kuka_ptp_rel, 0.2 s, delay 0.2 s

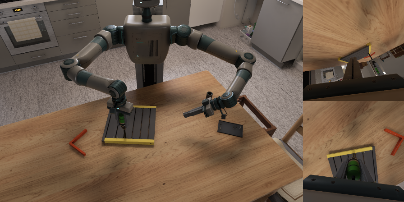R joints 92 25 -85 86 -89 96 -98, 663 -108 159, 0 0 -100, -34 -94 0, 37. L joints 68 65 -76 99 -45 62 86, 558 247 121, -4 -84 -55, 95 -21 25, 2. Torso joints 615. Base. Camera 1431 93 1114, -70 -4 -71, -4 100 -2

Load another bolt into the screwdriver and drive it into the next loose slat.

R: PTP_REL {A1 -0.08, A2 0.02, A3 -0.03, A4 0.01, A5 -0.07, A6 -0.07, A7 -0.02}
R: GRIP(26.7)
L: PTP_REL {A1 -3.91, A2 -1.36, A3 1.87, A4 0.41, A5 7.41, A6 -2.29, A7 -0.71}
L: GRIP(0.0)
